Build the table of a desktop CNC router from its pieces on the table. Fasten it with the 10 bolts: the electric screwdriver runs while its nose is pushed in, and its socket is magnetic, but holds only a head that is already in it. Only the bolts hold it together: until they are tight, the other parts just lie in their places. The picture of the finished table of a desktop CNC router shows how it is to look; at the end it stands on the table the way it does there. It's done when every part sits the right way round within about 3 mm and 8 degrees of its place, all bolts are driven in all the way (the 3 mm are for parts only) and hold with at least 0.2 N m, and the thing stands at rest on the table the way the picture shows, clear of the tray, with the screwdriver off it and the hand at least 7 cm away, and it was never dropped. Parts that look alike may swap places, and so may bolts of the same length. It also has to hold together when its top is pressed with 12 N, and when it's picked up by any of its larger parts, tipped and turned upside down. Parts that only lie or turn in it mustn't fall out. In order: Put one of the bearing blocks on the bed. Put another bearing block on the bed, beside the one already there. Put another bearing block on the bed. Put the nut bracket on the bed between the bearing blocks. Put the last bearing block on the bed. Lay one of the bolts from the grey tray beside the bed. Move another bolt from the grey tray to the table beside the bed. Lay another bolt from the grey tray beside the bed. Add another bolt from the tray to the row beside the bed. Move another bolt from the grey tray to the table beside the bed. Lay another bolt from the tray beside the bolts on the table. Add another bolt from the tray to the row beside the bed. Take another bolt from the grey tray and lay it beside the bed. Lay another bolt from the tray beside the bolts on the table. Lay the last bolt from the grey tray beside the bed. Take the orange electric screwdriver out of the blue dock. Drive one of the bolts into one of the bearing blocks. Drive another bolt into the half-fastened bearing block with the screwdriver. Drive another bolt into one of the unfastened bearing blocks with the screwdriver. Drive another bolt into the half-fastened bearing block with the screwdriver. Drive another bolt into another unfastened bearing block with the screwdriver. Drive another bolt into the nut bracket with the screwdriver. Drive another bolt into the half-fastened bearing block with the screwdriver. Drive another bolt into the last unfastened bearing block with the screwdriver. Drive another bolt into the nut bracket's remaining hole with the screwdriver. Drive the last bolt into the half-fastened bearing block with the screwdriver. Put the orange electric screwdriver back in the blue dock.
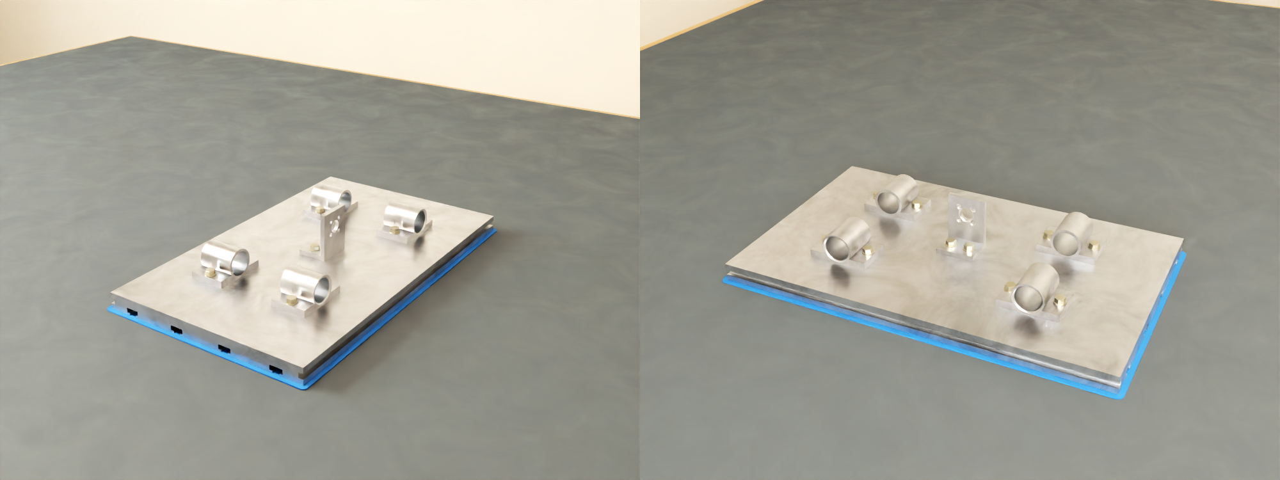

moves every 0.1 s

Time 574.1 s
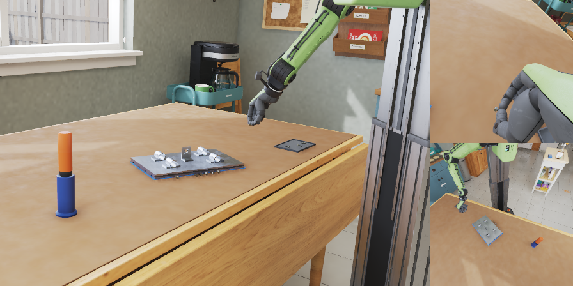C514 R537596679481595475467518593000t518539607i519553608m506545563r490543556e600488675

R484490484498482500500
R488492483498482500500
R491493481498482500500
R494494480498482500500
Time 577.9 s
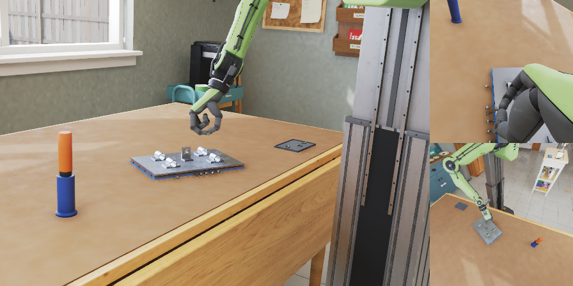C514 R501589609527591468404525491000t518539607i519552608m506545563r490543556e538479659

hold
R500500500
hold
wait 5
R500500499500499500500
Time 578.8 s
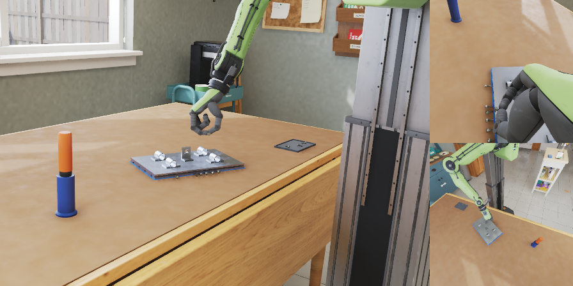C514 R501589609527591468404525490000t518539607i519552608m506545563r490543556e538479659

R499501497499497502500
R499502496499495503500t499504498
R501504495498493505500
R504507495497491506500
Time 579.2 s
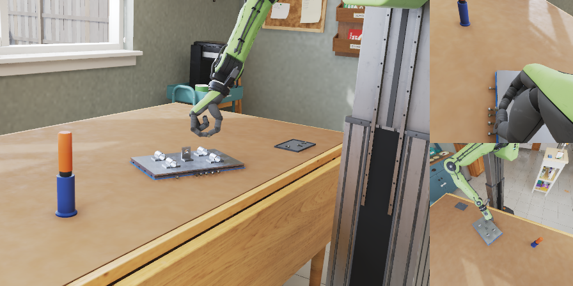C514 R501591608525591468404519481000t517539607i519553608m506545563r490543556e540481659

R509511497497490507500t500504498
R515516499497490509500
R522523502497490510500
R527527505498491511500
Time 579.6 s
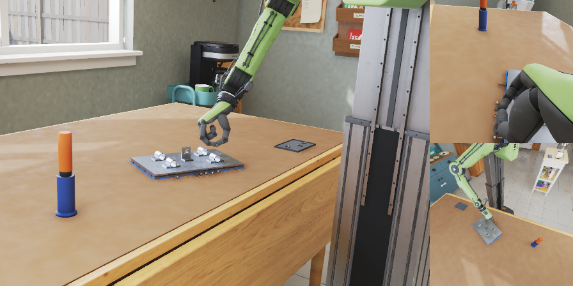C514 R507597608519592467406508468000t517539606i519552608m506545563r490543556e553491657

R526529508500491511500
R521527508502491511500
R512523507504492510500
R505518506504493509500
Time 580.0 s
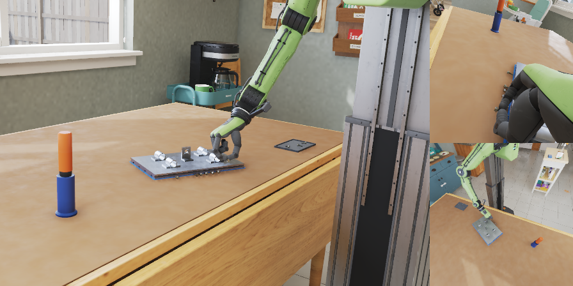C514 R515610612505595471411491455000t517539606i519552608m506545563r490543556e565503651

R501513505504494508500
R499510504504495507500
R498508503503496505500
R498505502503497504500
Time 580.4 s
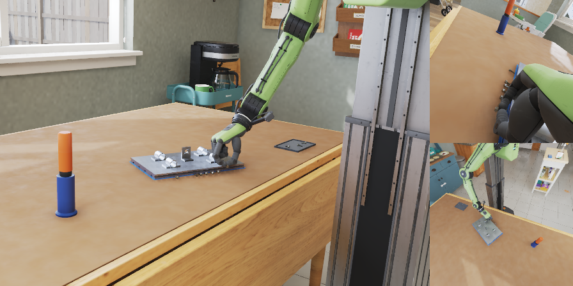C514 R515614614498597475415485449000t517539606i519552608m506545563r490543556e567507648

R499502501502498502500
hold
R500500500
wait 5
R499501500500500501500
R499504500
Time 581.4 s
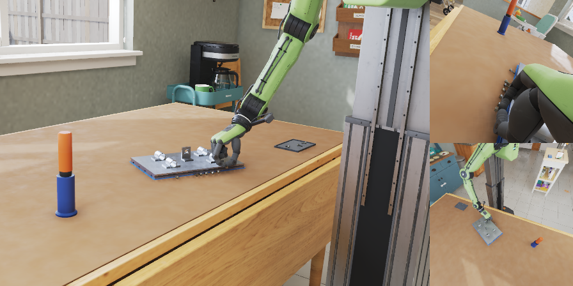C514 R514615614497597476416484447000t517539606i519552608m506545563r490543556e567508647

R499505500500501501500
R499505499500501501500
R499504499
R499503500
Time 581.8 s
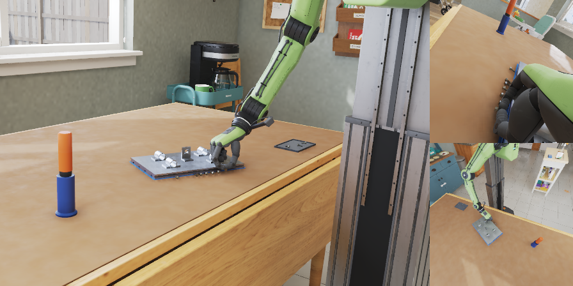C514 R513617614495597476416483448000t517539606i519552608m506545563r490543556e567510645

R499502501
R500502501500500500500t500503499i501495497
R500502500t500502499i501498498
Rt499500500i500501500
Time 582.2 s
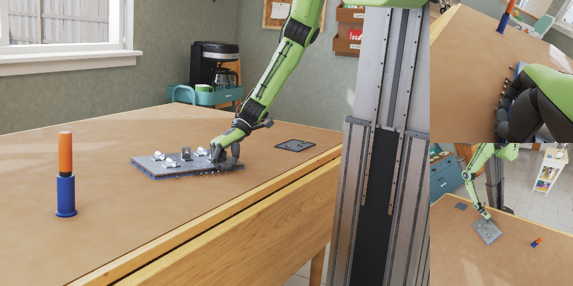C514 R513618614495597477416483449000t518539607i519552608m506545563r490543556e567511644

Rt500498500i500502500
Rt499496500i499503500
Rt499495500i499504500
hold
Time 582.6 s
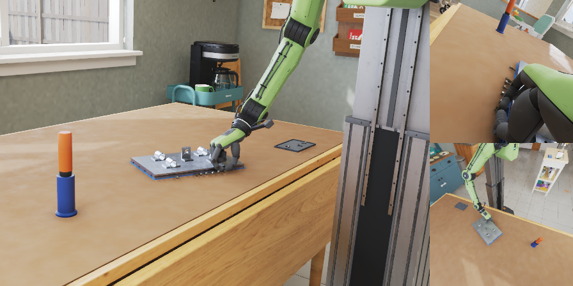C514 R513618613495597477416483449000t518536606i519556608m506545563r490543556e567511644

Rt499497500
Rt499497500
Rt499497501
hold
hold
hold
hold
Rt498499500
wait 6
Rt498500501
hold
hold
R500499501
hold
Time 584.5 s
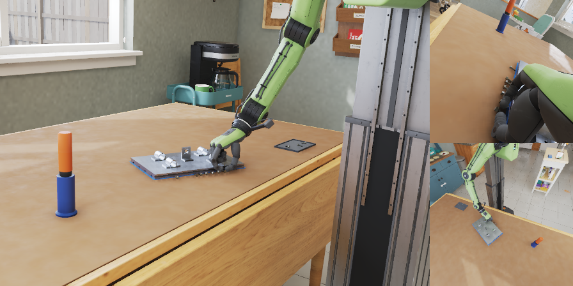C514 R513618613495597477416483449002t518534607i518557608m506545563r490543556e567511644

Rt498499499
hold
hold
hold
hold
Rt497499500
hold
hold
hold
Rt498499501
hold
hold
hold
Rt498500500
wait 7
R498494501
R497487500498499499500t498498500i500501500
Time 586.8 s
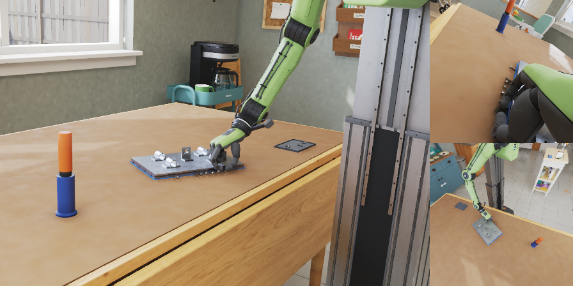C514 R513617613495597476416483449002t517534607i518557608m506545563r490543556e567511644

R495481498496499497500
R495477495494500495500t498497500i500503500m500499502r500499502
R498475491494501493500t501500500m500499506r500499505
R503475491496502490500t502501500r500497506
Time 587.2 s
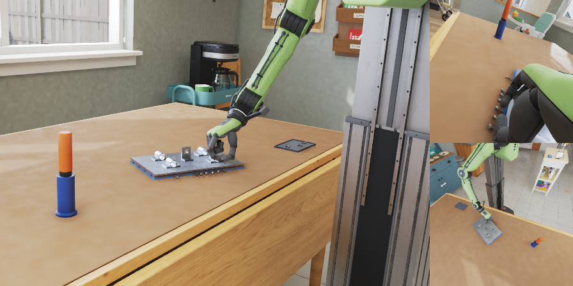C514 R512608611502595470414486450005t516531607i518560608m506544565r490542558e564503651

R506477493500504488500m500500506r500498506
R506480497503506486500m500500506r500499505
R502483502503508487500
R496485505503509488500m500500502r500500502
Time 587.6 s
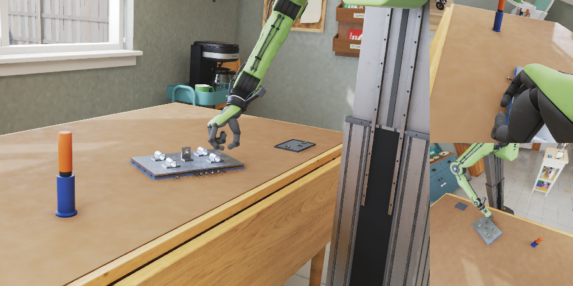C514 R514599610518594472410504458004t517533607i518560608m506544573r490540565e557492658

R489487507503510490500m500500502
R485488508502510492500r500500501
R482489507500509493500
R482490506500508495500
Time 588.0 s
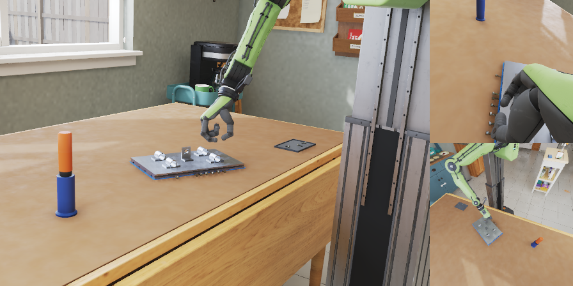C514 R510595613526593472406517470004t517533607i518560608m506544574r490540566e546483660

R482492504500507496500
R485493502500507497500
R491496501500504498500
hold
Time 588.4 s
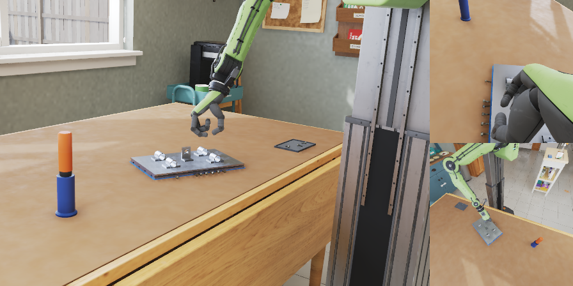C514 R503591614528591469405523480004t517533607i518560608m506544574r490540566e540480659

hold
R500500500
hold
hold
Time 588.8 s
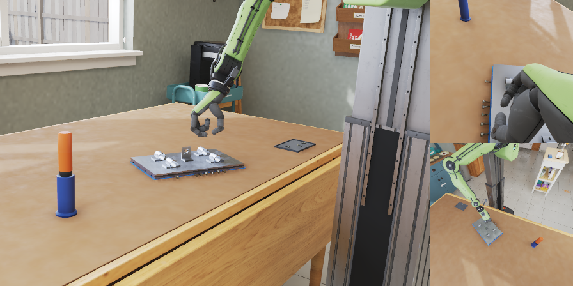C514 R502591614528591469405523480004t517533607i518560608m506544574r490540566e539480659

R500500501 B500500494
R502502505500502499500 B500500482
R506505512500504499500 B500500467
R510507517500505498500 B500500453
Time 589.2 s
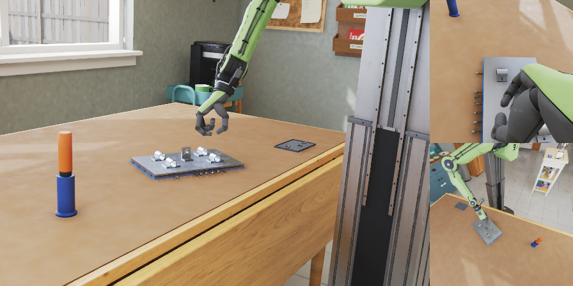C514 R507593624526590467404524489004t517533607i518560608m506544574r490540566e545480662

R512508519500505498500 B500500442
R512507517500504498500 B500500433
R511506514500504498500 B500500428
R509504509499503499500 B500500426
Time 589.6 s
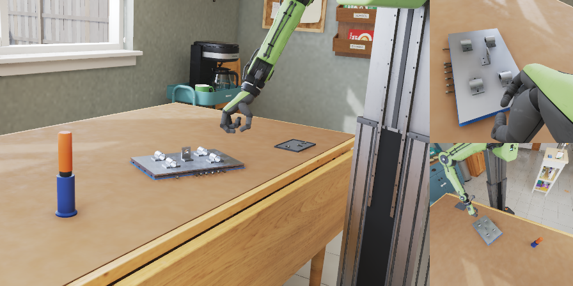C514 R525595646521590461404527512004t517533607i518560608m506544574r490540566e570481672

R505502505 B500500427
B500500431
R498499498 B500500439
R493497494501499500500 B500500449
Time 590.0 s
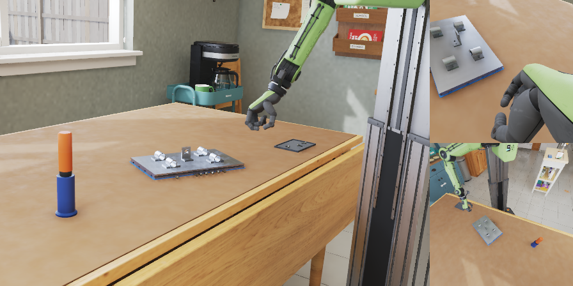C514 R545596661512589457409527532004t517533607i518560608m506544574r490540566e594481677

R488495491501497501500 B500500461
R484494489501496502500 B500500475
R482493488501495502500 B500500490
R481492488501495502500
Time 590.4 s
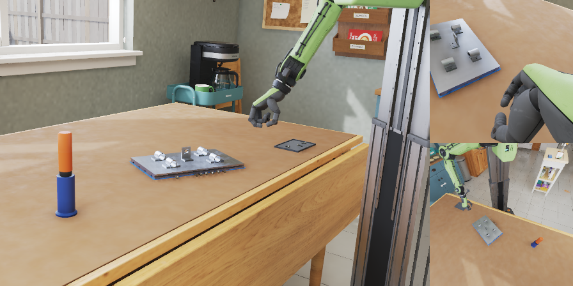C514 R546593661508590458409524534004t517533607i518560608m506544574r490540566e600480678

R485493491501495501500
R491495494501497501500
R496498497
hold
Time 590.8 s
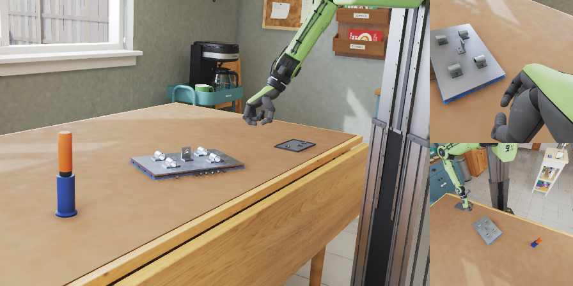C514 R542591659509591459408523531004t517533607i518560608m506544574r490540566e597480679

hold
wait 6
R500500500
R501502505500503499500
R503505510500506499500
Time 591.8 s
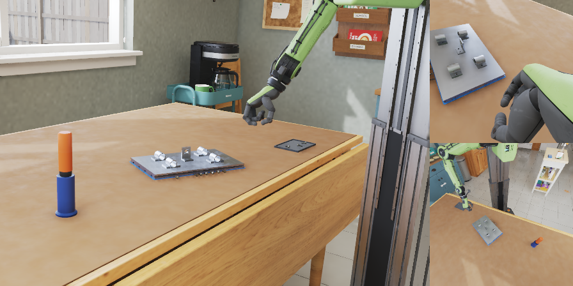C514 R542592660508591459408523532004t517533607i518560608m506544574r490540566e597480679

R504506513501509499500
R505507515501511498500
R507509518501513498500
R508510520501514498500
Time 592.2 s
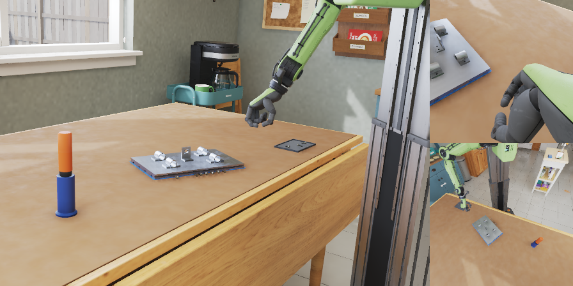C514 R544595666504591459415525547004t517533607i518560608m506544574r490540566e600482678

R510511522502516498500
R511512523503517498500
R513512524503517497500
R514510524503517497500
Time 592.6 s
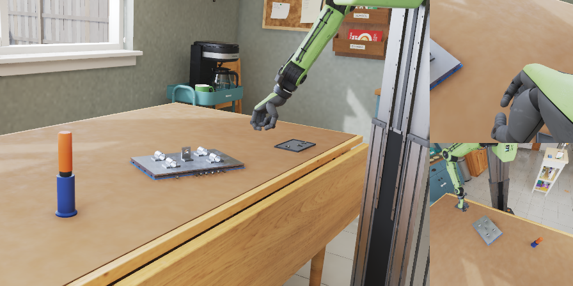C514 R548600677498592462430526566004t517533607i518560608m506544574r490540566e603486675

R514509524503517498500
R515509523503517498500
R516509523504517498500
R517508523504517498500
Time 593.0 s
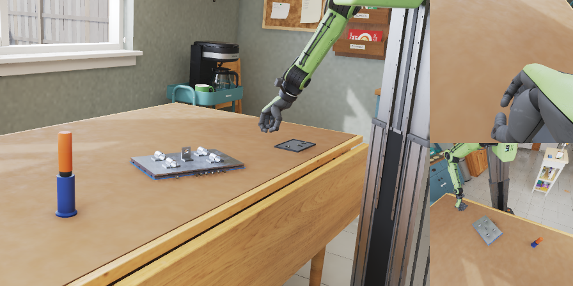C514 R554604687492594467450525583004t517533607i518560608m506544574r490540566e605489673

R518507522504517498500
R519506521505517497500
R520505520505517497500
R519504518505516498500
